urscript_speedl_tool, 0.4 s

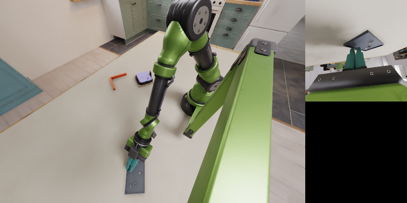R -91 504 30, -37 71 -61, 86 0 -52, 6. Camera 1297, 0 81 59, 100 0 0

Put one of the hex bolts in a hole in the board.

speedl(in_tool([0.034, -0.087, -0.147, 0.07, 0.24, 0.08]), a=5)
rq_move(236)
